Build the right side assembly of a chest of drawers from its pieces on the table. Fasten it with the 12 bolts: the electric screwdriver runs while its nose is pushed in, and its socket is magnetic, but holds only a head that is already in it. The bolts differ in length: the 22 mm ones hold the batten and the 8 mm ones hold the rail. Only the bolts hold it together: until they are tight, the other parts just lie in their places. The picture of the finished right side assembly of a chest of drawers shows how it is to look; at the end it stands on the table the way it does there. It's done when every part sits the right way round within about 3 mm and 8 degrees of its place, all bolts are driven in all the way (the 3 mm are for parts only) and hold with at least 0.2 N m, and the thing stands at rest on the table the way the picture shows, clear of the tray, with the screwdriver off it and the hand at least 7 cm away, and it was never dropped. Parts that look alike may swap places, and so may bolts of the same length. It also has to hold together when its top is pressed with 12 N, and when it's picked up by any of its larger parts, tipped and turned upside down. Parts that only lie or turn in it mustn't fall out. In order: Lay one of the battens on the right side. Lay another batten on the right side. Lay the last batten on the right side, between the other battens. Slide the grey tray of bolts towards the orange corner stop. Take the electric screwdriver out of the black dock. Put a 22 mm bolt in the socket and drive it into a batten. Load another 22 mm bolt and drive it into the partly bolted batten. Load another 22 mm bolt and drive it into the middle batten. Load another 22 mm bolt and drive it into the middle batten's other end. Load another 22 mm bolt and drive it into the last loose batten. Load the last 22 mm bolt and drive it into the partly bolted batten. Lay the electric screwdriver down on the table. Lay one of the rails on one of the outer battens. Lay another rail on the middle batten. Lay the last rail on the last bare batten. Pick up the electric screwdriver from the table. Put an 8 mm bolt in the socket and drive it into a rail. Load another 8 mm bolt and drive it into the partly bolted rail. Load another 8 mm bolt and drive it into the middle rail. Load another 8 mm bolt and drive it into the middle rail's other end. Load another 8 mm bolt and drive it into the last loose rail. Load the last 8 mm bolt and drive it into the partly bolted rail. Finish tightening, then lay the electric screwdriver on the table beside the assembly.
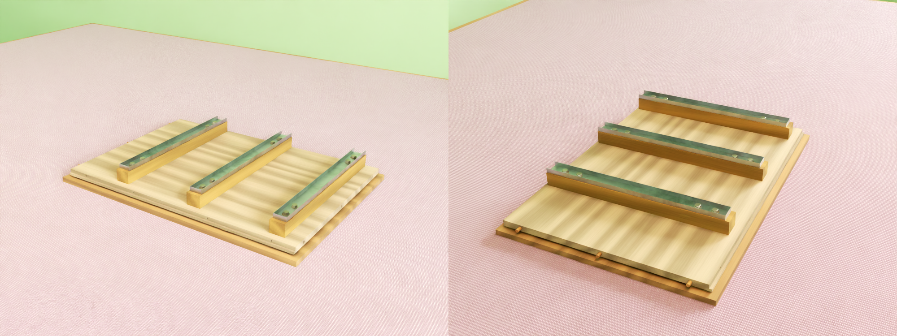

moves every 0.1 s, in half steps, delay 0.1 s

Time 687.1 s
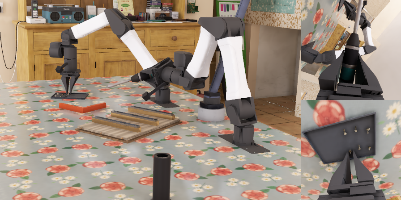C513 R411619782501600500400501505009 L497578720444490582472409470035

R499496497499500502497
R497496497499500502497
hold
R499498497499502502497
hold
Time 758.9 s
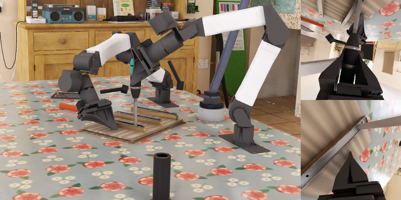C513 R471616635544577454543437435000 L486573639417550526469498405035

hold
hold
hold
hold
hold
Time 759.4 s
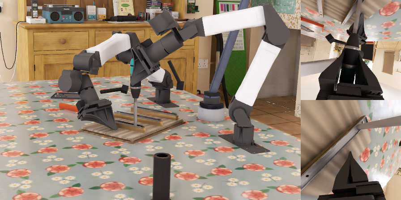C513 R471616635544577454543437435000 L486573639417550526469498405035

hold
hold
hold
hold
hold
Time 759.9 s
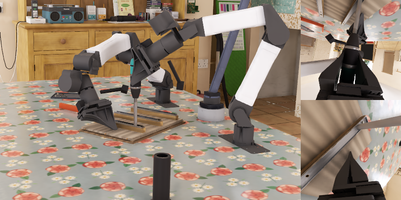C513 R471616635544577454542437435000 L486573639417550526469498405035

hold
hold
hold
hold
hold
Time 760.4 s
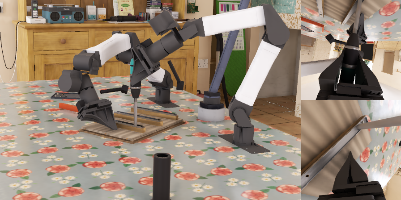C513 R471616635544577454542437435000 L486573639417550526469498405035

hold
hold
hold
hold
hold
